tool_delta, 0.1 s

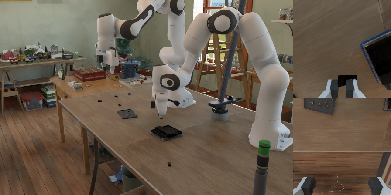R -211 311 1520, 0 100 0, 53 0 -85, 80. L 66 569 1506, -1 100 0, 8 0 -100, 11. Camera 635, -1 30 96, 100 2 0

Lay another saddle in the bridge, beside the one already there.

R500500500 L523540490500501539496
